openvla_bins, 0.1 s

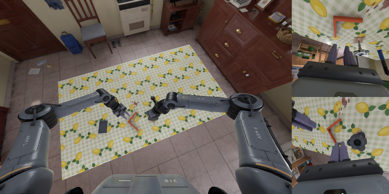R 22 132 762, -40 34 85, 79 -34 51, 6. L -158 160 812, 45 62 64, 69 -70 19, 24. Base. Head 0 69. Camera 984, 0 -36 -93

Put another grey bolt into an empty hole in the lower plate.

128 128 130 123 136 138 0 115 133 133 138 130 138 66 128 128 128 128 128
